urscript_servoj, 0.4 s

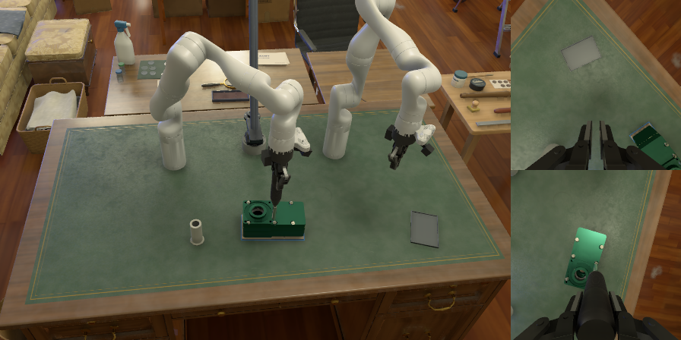R joints 26 35 -28 63 16 86 49, 472 10 299, 0 -1 -100, 98 17 0, 36. L joints -5 10 8 98 -2 71 -32, 426 405 291, 1 0 -100, 71 -71 0, 10. Camera 1457 -208 1349, -70 10 -71, 12 99 2
servoj([0.4458, 0.6129, -0.4905, 1.1024, 0.2812, 1.4983, 0.8637]) # right
rq_move(148) # right
servoj([-0.0927, 0.1783, 0.1350, 1.7190, -0.0290, 1.2442, -0.5506]) # left
rq_move(225) # left

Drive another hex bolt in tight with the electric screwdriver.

servoj([0.4444, 0.6123, -0.4897, 1.1232, 0.2838, 1.4759, 0.8604]) # right
rq_move(255) # right
